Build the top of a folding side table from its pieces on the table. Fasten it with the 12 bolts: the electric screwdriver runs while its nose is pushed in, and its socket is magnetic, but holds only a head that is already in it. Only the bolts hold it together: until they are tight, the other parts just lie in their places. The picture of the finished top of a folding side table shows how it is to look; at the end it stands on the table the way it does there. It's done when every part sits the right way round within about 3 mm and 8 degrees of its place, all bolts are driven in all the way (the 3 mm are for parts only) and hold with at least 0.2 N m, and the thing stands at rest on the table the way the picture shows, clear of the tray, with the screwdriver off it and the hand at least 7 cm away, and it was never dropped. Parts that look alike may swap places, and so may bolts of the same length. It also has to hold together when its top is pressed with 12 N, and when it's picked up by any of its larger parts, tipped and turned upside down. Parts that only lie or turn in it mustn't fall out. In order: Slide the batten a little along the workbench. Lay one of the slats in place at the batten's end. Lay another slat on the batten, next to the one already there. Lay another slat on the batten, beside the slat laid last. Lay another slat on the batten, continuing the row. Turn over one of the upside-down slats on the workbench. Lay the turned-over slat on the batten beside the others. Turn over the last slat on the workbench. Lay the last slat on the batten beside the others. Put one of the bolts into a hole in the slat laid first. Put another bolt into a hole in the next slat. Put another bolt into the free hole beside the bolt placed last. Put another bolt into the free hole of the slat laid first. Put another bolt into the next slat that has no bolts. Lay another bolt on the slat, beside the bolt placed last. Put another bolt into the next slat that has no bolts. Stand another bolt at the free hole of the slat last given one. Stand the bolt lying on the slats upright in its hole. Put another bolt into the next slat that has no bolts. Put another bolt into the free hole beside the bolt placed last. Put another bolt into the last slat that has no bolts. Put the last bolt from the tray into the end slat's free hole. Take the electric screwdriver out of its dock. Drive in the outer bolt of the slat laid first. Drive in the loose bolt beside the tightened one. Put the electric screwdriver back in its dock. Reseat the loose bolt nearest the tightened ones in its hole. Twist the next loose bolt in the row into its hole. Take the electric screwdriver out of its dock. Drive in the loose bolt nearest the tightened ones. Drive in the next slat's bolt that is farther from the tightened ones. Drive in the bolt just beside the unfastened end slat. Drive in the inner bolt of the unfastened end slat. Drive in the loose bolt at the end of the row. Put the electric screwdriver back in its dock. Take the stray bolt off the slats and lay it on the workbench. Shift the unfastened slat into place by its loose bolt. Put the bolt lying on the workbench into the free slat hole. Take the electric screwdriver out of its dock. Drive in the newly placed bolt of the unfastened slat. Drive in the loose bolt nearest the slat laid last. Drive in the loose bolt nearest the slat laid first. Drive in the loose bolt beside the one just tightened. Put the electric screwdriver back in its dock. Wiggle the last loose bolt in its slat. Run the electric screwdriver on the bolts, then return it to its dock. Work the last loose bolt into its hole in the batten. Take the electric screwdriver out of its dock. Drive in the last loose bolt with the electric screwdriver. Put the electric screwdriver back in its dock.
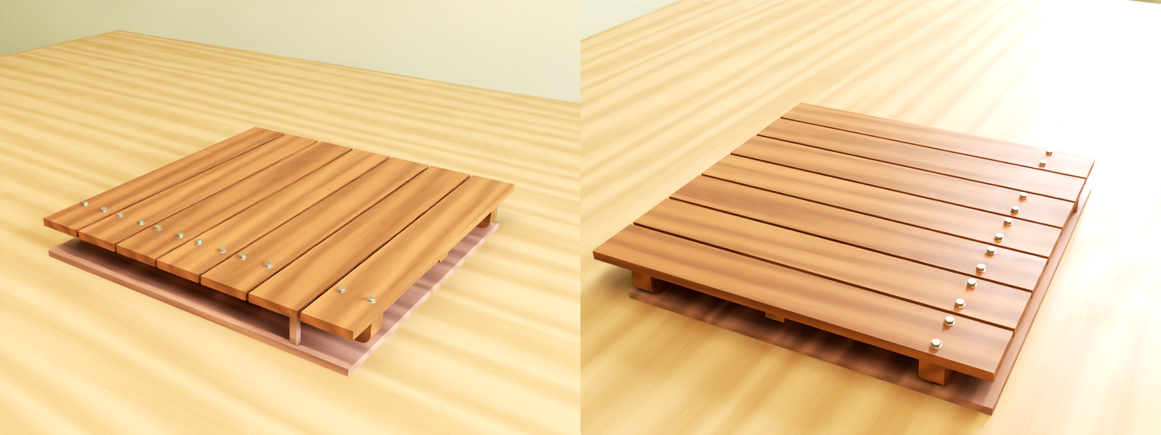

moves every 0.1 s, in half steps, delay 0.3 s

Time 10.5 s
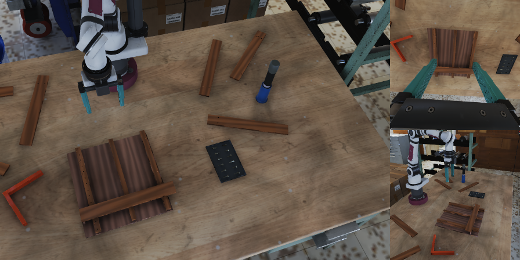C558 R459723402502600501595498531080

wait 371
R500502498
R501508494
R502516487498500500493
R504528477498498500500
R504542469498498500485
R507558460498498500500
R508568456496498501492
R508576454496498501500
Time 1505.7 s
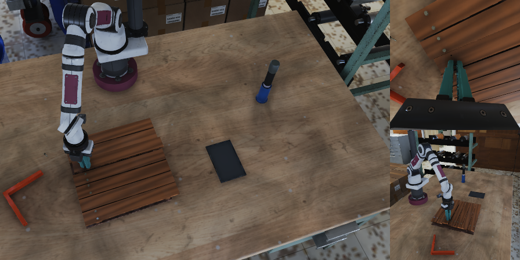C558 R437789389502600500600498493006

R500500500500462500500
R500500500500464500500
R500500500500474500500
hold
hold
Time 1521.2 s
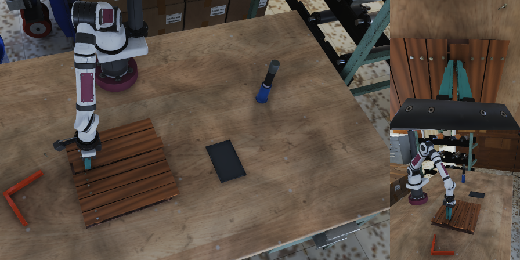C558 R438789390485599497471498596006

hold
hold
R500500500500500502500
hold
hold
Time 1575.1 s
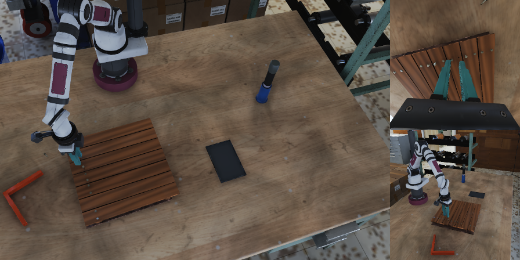C558 R433779391508600504507495600018

R482504511508556490500
R484504511510556488497
R486502511510556488500
R486502511510554488508
R486504511512554488500
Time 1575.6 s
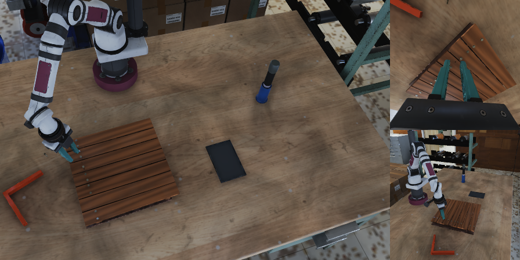C558 R428780394521598505555484582022

R486504511512554488500
R486504511514554487500
R485504509514554485500
R485504507514552485500
R485504509516552485500
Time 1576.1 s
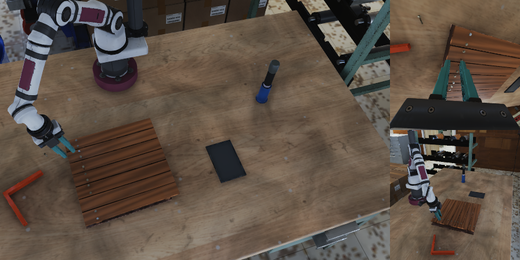C558 R424781396534594502585468542020

R485504507516552485504
R487504506516552485500
R487504506517552483500
R485504507517552481500
R485504507519552480500
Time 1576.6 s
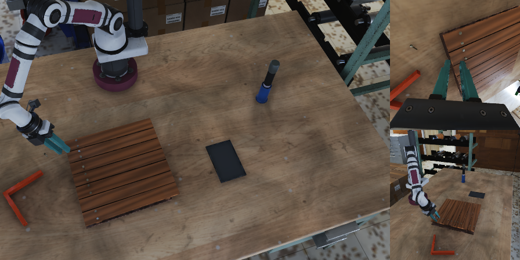C558 R419782398546588494588453491023

R485506507519550480500
R485508505519550480500
R483506505519550480503
R483506505520548478500
R484508503520548478500
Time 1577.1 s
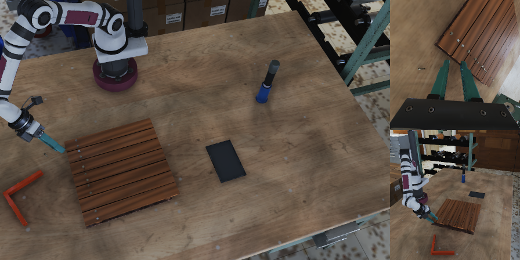C558 R415784400557581484562445444024

R484508503520548476495
R483506505520548476500
R481508506520546476500
R483508505520546474500
R480508504519546472500
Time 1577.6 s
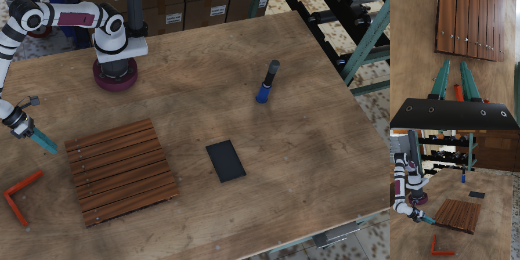C558 R410786401563572471517451415022

R478510504519546472500
R477510506519544472500
R477508506521544470500
R476510504519544470500
R478512504515538473500
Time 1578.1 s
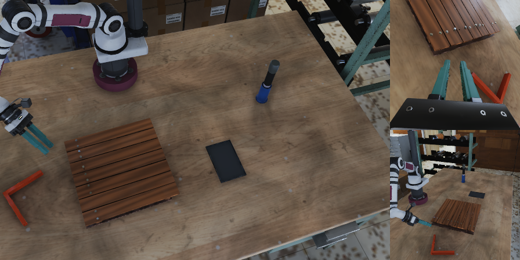C558 R404788403565562456468470410022

R480516504514532475500
R482516503511524480500
R489514504508518486500
R494512501505510493500
R498510500502504498500
